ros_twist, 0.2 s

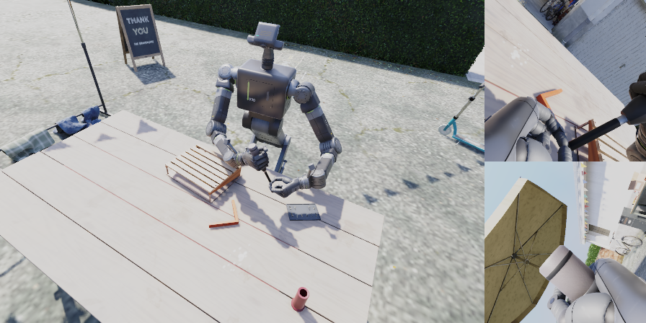R 483 220 315, -42 76 50, 90 40 16, 0, tips 36 63 103, 19 35 72, 5 35 74, -9 29 69, -20 28 68. L 475 232 130, -7 -99 -12, -97 4 22, 0, tips 18 -41 106, 19 -53 107, 6 -45 62, -10 -43 56, -22 -42 51. Base. Camera 1292 431 948, -70 -29 -65, -42 90 5

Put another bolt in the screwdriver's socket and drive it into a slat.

right_twist: {linear: {x: 0.000, y: 0.000, z: 0.000}, angular: {x: 0.00, y: 0.00, z: 0.00}}
right_gripper: {position: 0.000}
right_thumb: {thumb_x: 0.000, thumb_y: 0.000, thumb_z: 0.000}
right_index: {index_x: 0.000, index_y: 0.000, index_z: 0.000}
right_middle: {middle_x: 0.000, middle_y: 0.000, middle_z: 0.000}
right_ring: {ring_x: 0.000, ring_y: 0.000, ring_z: 0.000}
right_little: {little_x: 0.000, little_y: 0.000, little_z: 0.000}
left_twist: {linear: {x: 0.000, y: 0.000, z: 0.000}, angular: {x: 0.00, y: 0.00, z: 0.00}}
left_gripper: {position: 0.000}
left_thumb: {thumb_x: 0.000, thumb_y: 0.000, thumb_z: 0.000}
left_index: {index_x: 0.000, index_y: 0.000, index_z: 0.000}
left_middle: {middle_x: 0.000, middle_y: 0.000, middle_z: 0.000}
left_ring: {ring_x: 0.000, ring_y: 0.000, ring_z: 0.000}
left_little: {little_x: 0.000, little_y: 0.000, little_z: 0.000}
cmd_vel: {linear: {x: 0.000, y: 0.000}, angular: {z: 0.00}}
